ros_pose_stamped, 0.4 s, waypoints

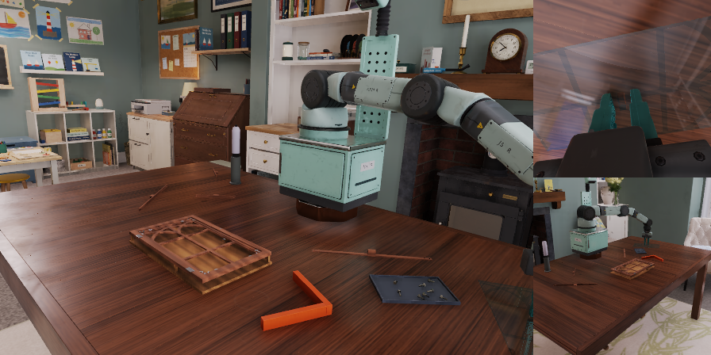R 203 604 18, 0 0 -100, -90 -44 0, 22. Camera 949 649 395, -70 -67 -25, -70 71 3
pose: {position: {x: 0.2026, y: 0.6039, z: 0.0183}, orientation: {x: 0.848, y: -0.530, z: 0.000, w: 0.003}}
gripper: {position: 0.0217}

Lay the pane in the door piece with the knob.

pose: {position: {x: 0.2032, y: 0.6035, z: 0.0176}, orientation: {x: 0.851, y: -0.525, z: -0.001, w: 0.002}}
gripper: {position: 0.0000}
